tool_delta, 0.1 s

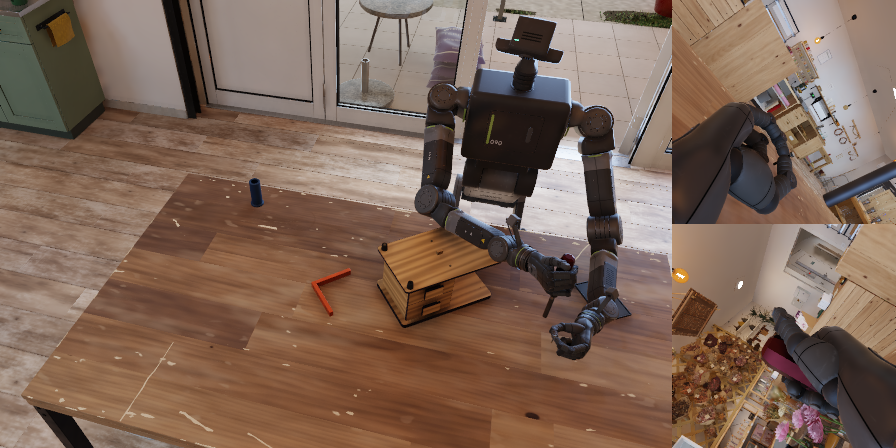R 570 943 834, 91 -28 -32, -36 -11 -93, 0, tips 66 97 77, 21 33 81, 5 28 67, -11 26 61, -27 36 71. L 527 1149 795, -98 -17 -8, -8 1 100, 0, tips 19 -41 106, 21 -54 107, 7 -45 62, -10 -43 56, -22 -42 51. Base. Camera 2065, -1 69 73, 100 1 0

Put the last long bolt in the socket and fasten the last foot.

R501500500500499500500t498499504i500500495m500501493r500502495l500500496 L500521504500500500500t502492496i500507495m500500500r500500501l500500500 B500500500
